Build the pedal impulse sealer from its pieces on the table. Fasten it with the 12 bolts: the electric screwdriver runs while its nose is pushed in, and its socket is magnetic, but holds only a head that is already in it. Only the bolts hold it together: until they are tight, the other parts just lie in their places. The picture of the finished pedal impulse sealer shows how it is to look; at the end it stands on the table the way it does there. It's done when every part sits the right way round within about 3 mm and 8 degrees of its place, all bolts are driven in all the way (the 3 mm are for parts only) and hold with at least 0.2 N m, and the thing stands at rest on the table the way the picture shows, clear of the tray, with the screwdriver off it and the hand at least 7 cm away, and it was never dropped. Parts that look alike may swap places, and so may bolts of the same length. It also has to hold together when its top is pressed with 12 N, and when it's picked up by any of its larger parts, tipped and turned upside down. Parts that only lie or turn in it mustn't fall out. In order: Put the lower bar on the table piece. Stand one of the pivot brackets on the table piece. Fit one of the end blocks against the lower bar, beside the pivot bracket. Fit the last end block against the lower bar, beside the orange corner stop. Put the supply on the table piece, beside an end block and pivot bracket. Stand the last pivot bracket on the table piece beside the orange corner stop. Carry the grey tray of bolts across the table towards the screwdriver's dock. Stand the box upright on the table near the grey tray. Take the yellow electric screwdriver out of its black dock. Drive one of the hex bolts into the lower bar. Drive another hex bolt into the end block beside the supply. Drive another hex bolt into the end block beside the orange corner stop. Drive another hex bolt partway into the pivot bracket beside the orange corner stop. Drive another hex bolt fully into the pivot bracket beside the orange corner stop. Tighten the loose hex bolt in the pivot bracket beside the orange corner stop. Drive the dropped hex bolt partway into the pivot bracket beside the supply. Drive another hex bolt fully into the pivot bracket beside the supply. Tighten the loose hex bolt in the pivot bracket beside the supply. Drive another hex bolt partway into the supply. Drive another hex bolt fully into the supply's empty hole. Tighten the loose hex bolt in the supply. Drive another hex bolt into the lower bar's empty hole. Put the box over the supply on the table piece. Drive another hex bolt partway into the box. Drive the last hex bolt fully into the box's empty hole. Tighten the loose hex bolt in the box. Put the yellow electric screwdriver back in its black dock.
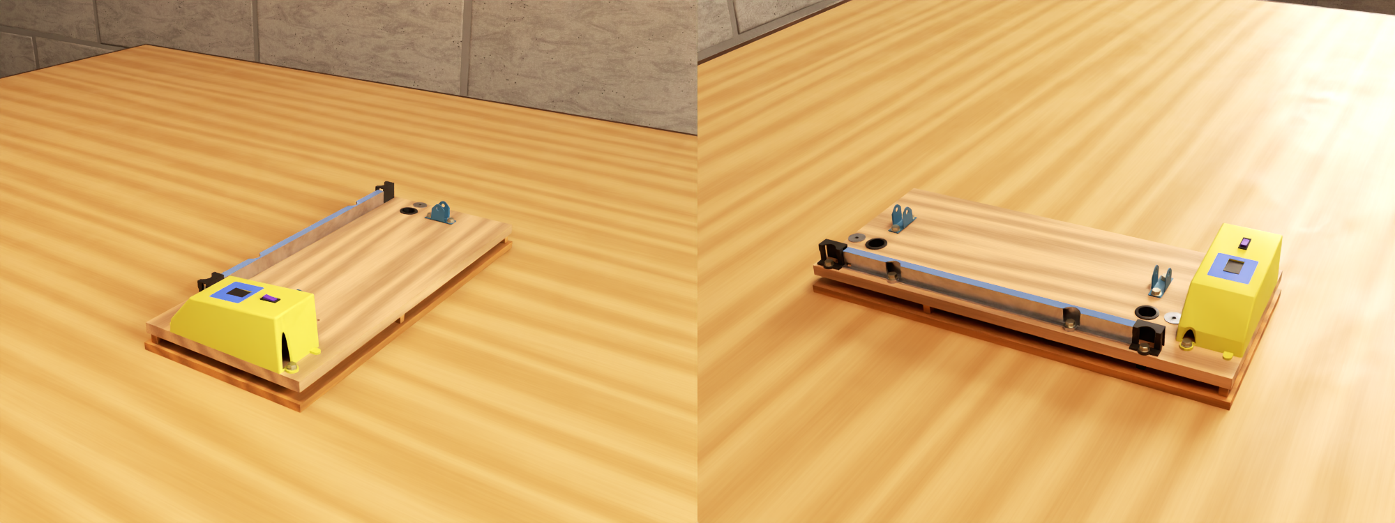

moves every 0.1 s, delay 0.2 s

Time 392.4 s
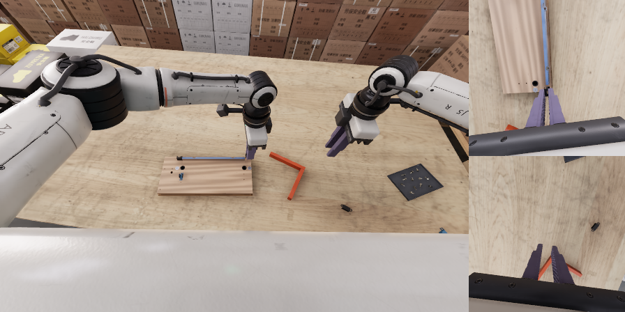C559 R578622329498600501489500401022e624550269 L516634331499600501496499600009e449547304

hold
hold
hold
hold
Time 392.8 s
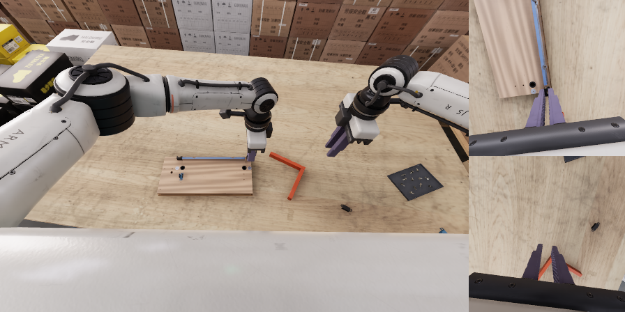C559 R577622329498600501489500401022e624550269 L516637331499600502501498600009e450549304

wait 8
L500501500
L500502501
L499503501500501500500
L499504500
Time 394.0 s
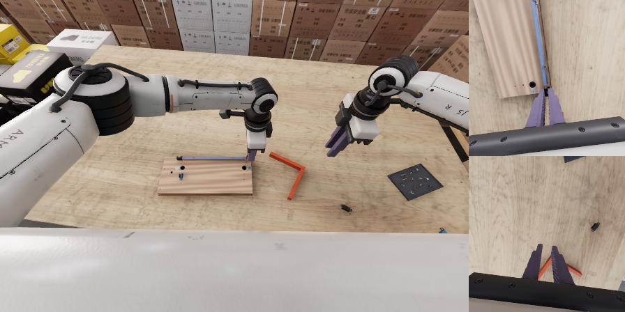C559 R578622329498600501489500401022e624550269 L516638332499600502500498600009e450549304

L498505499
L498504500
L498502500
L498501500
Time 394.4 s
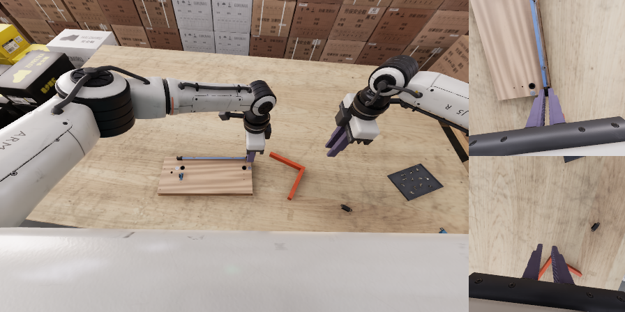C559 R578622329498600501489500401022e624550269 L516639332499600502501498600009e450550304

Le500496501
hold
hold
hold
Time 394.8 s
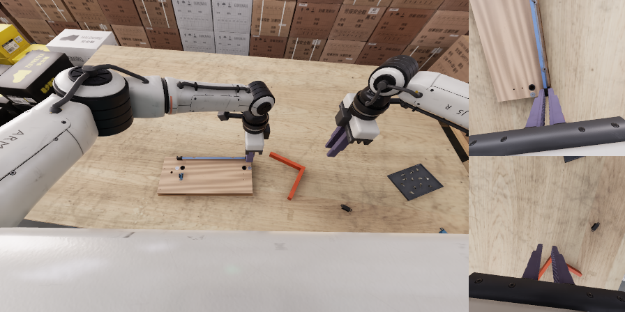C559 R578622329498600501489500401022e624550269 L515639332499600502501498600009e450549304

hold
L500501500500500500514
hold
hold
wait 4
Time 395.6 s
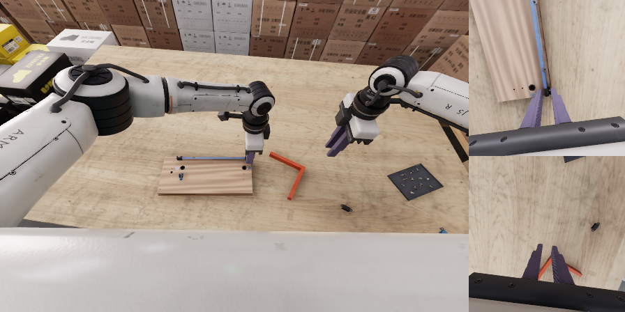C559 R578622329498600501489500401022e624550269 L515640332499600502501498600023e450549304

L500498500
L500495500
L500491501
L500489500
L500490500
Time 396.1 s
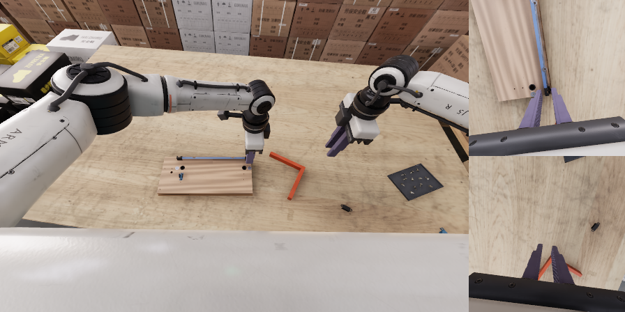C559 R578622329498600501489500401022e624550269 L515638332499600502501498600023e450548304

L500493500
L500496500
hold
hold
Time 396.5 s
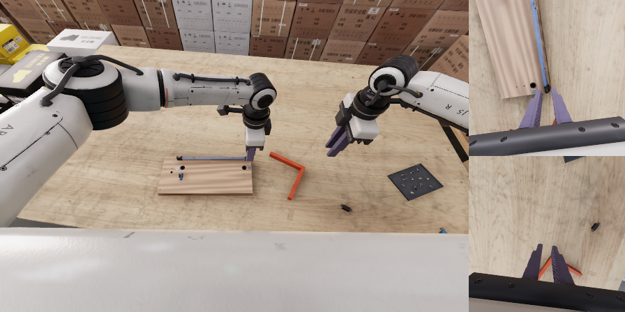C559 R578622329498600501489500401022e624550269 L515634332499600502501498600023e449546304

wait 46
R500500499500499500500 L500499500
R502501495501495500500 L499496500
R504504489501489499522 L496493500
R507506478502481498500 L487491500
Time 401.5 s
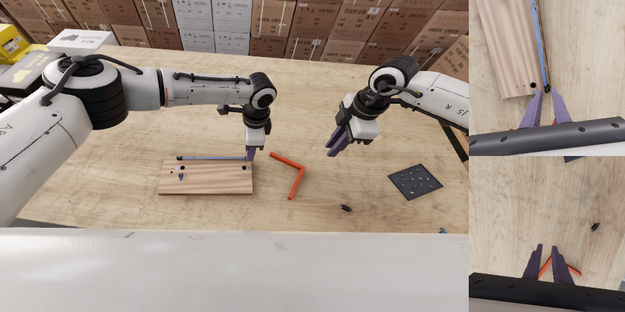C559 R577622329498600501489500401022e624550269 L515634332499600502501498600023e449546304

R509508468502474497500 L476490499
R511510461502471497500 L463491499
R512512457502470497500 L454493499e455490498
R512512454502470496500 L451495499
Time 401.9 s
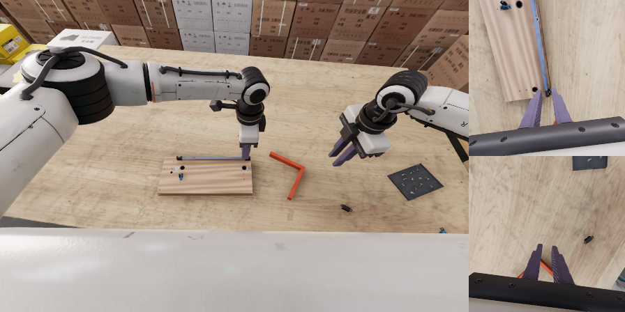C559 R580624319501600503517503402022e629549261 L509630332499600502501498600023e442544305

R512512454501470495500 L450496498500500500500
R512512459500471495500 L450496499
R510511466501473496500 L450496500e459491487
R507512476500479497500 L451496500
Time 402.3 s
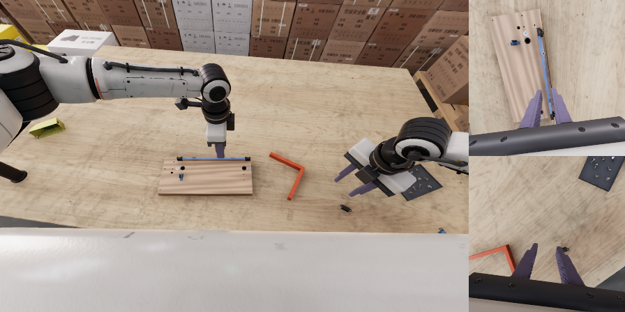C559 R586630299505600508560504420044e636544245 L488628331500600503501497600023e421541303

R504513486500487498500 L451496499
R501510494500494499500 L451495500
R500506499 L451495500e467493479
L451495500
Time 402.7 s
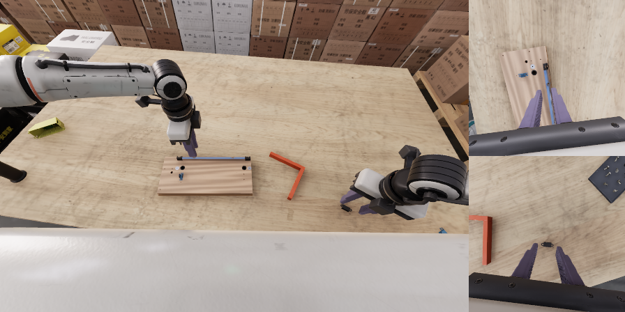C559 R589635288506599511583501444044e638541236 L466626331500600503501497600023e403537296

L451496499
L453496499
L457497500e479495478
L468498501
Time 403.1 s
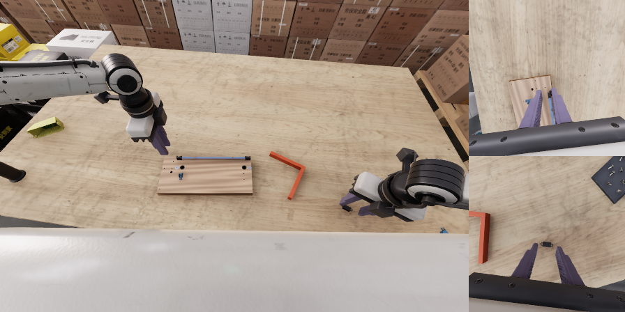C559 R589636287506599511583501445044e638541236 L444623331500600503501497600023e388534285

L479499500
L490500499
L497499500500500500500
L500500500
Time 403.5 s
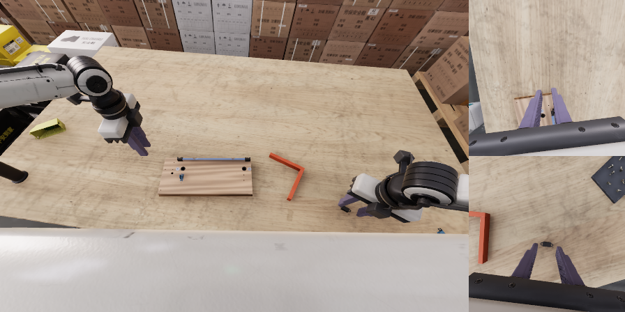C559 R589638287506599511583501445044e638542237 L429624331500600502501498600023e381535278

hold
hold
hold
hold
hold
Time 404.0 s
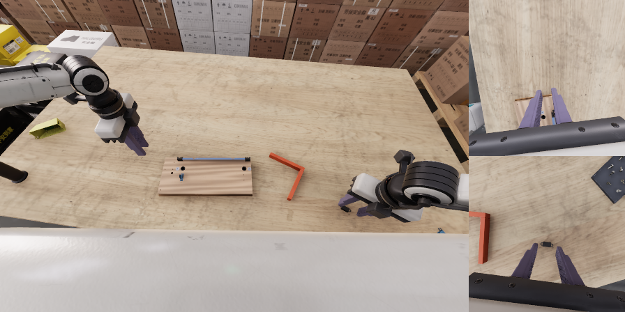C559 R589638287506599511583501445044e638542237 L428624331500600502501498600023e380535277

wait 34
R500503500
R500506500500499499500
R500510500
R500514500500499500500
R500515501
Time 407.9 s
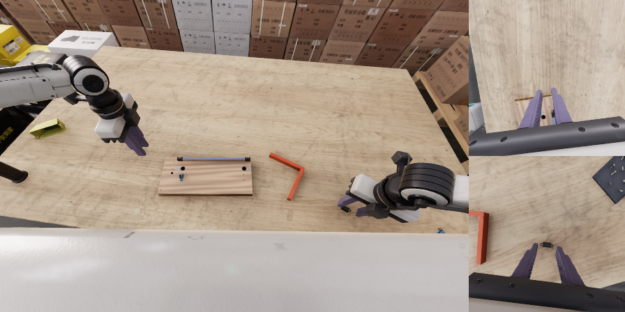C559 R589640287507599511584500445044e637543238 L428624331500600502501498600023e380535277

R500513500500499500500
R500509500
R499505500
hold
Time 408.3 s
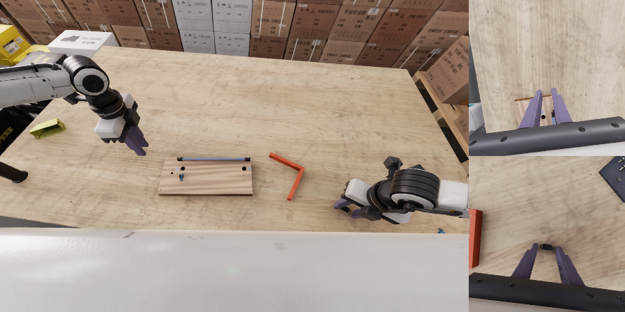C559 R589646288507599511585500447044e637545239 L428624331500600502501498600023e380535277

hold
R500500500500500500497
hold
hold
R500500500500500500497
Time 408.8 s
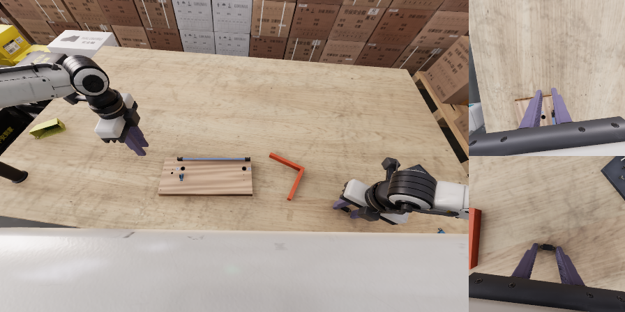C559 R589647288507599511585500447043e636546240 L428624331500600502501498600023e380535277

hold
R500500500500500500497
hold
R500500500500500500497
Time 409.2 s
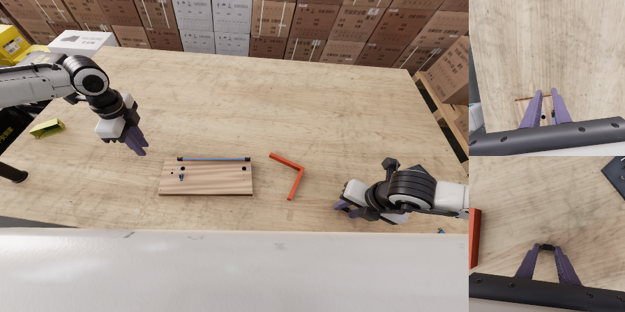C559 R589647288507599511585500447035e636546240 L428624331500600502501498600023e380535277

hold
hold
R500500500500500500496
R500500500500500500509
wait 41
R500499500
R500496500
R499490500500501502500
R493482500501504505500
R484477499501509510500
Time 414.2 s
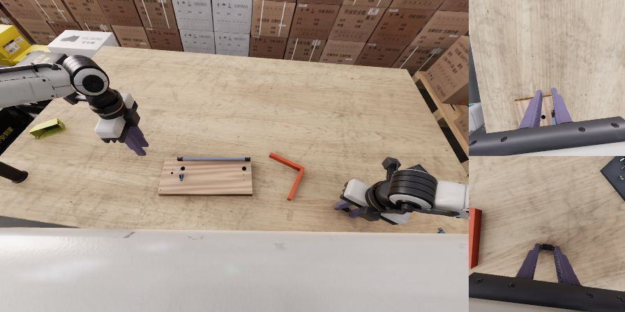C559 R589646288507599511585500447034e637546240 L428624331500600502501498600023e380535277

R473476499502515517500
R463478499502519522500
R454483498500520525500
R449489498499520527500
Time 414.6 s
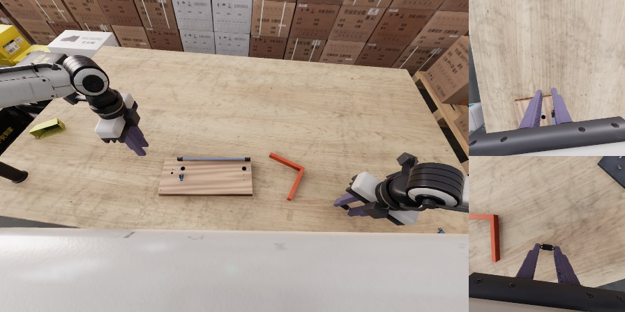C559 R582636287493599513575514435034e638540234 L428624331500600502501498600023e381535277

R446493498498520527500
R445496497496519526500
R445497497494518526500
R446498497492517527500
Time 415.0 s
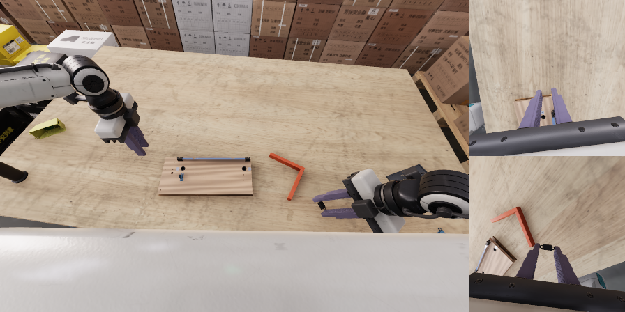C559 R561631287461590520541536416034e639538232 L428624331500600502501498600023e380535277

R446498497491516527500
R446499497490515527500e492528517
R448503497488513528500
R454509498487512528500
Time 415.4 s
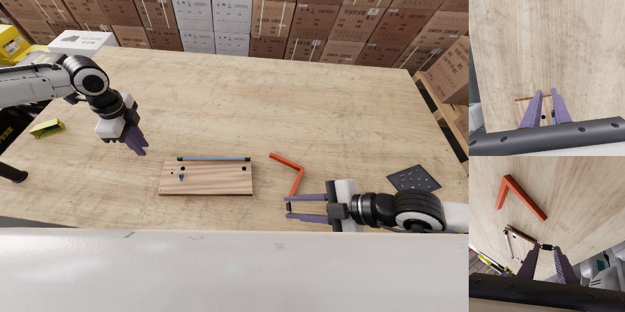C559 R537630286434571525502534406034e637547236 L428624331500600502501498600023e380535277

R466515498488510524500
R476518499490507519500
R484519499493504513500
R491519498496502508500
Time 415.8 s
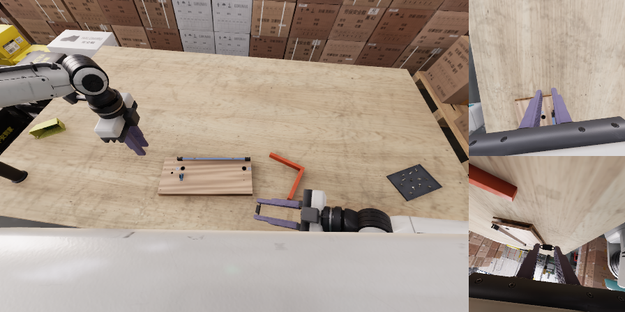C559 R518633285415544528474511404034e631559250 L428624331500600502501498600023e380535277

R496516499498501504500
R499511500
R500506500
hold
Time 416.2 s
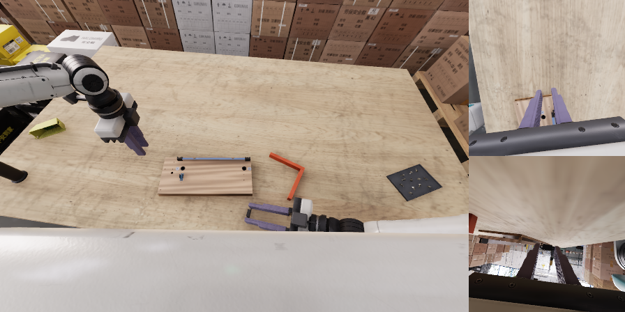C559 R513642285410533529469500405034e624566258 L428624331500600502501498600023e380535277

hold
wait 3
R500501500
R500502500
R500503500
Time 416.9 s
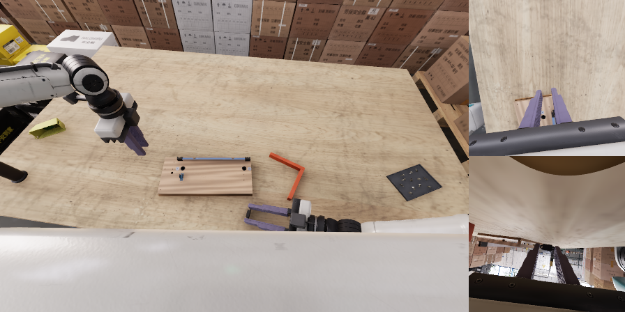C559 R513643285410533529469500405034e623567258 L428624331500600502501498600023e380535277

R500504500
hold
R500502500
hold
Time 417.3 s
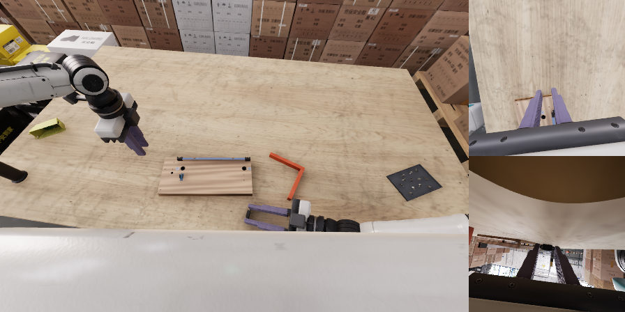C559 R513644285410533529469500405034e623568258 L428624331500600502501498600023e380535277

hold
hold
hold
hold
